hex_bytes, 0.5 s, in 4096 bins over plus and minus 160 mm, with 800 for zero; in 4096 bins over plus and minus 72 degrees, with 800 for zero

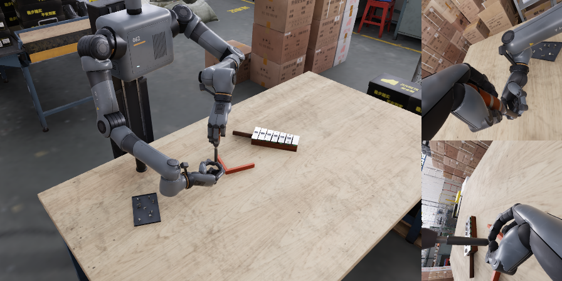R 15 898 1074, 38 -9 92, 83 48 -30, 0, tips 18 41 107, 25 54 109, 6 44 67, -13 42 59. L 14 773 1070, 3 100 2, 23 -3 97, 21, tips 16 -27 123, 25 -65 124, 6 -65 125, -14 -43 56. Base. Camera 991, 0 59 81, 100 1 0

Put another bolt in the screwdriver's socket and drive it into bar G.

800800800800800800FFF8008008008008008008008008008008008007FA8008168057EE9DBEED800800800800800800800800800800800800800800800
